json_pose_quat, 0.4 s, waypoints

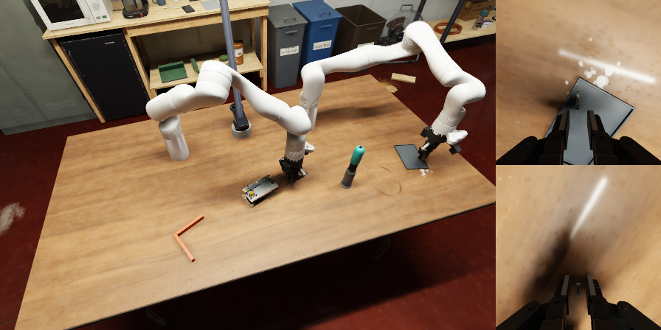R 378 126 34, 0 0 -100, 87 50 0, 18. L 446 713 51, 0 0 -100, 27 -96 0, 22. Camera 1001 -186 923, -64 13 -76, 26 96 -5
{"right": {"position": [0.378, 0.126, 0.034], "rotation": [0.001, 0.500, 0.866, 0.000], "gripper": 0.018}, "left": {"position": [0.446, 0.713, 0.051], "rotation": [0.002, 0.991, 0.137, -0.001], "gripper": 0.022}}

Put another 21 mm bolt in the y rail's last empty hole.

{"right": {"position": [0.378, 0.127, 0.025]}}
